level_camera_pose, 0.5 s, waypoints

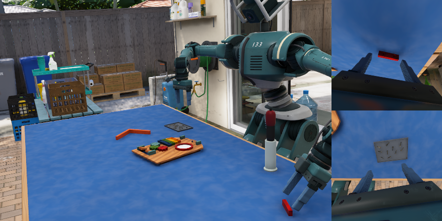R 69 378 1755, 0 100 0, -59 0 81, 81. L 325 484 864, -56 83 3, -5 0 -100, 80. Base. Camera 520, -2 23 97, 100 7 0
R517595689500600500441500581081 L581621466444583503495500400080 B500500500

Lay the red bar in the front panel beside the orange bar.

L580626465430571504495500400080
